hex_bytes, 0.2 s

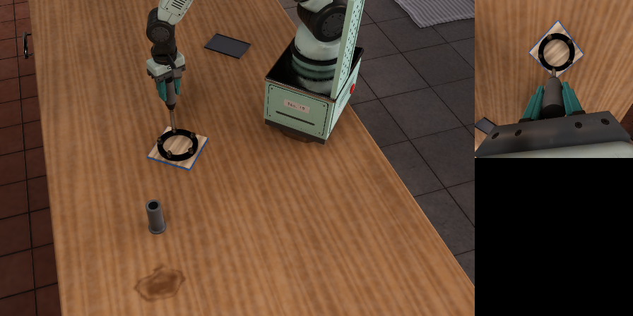R -192 989 1124, 0 100 0, -80 0 -60, 34. Camera 1928, 0 75 66, 100 0 0

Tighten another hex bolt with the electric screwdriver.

7FF8017D5800800800FFF
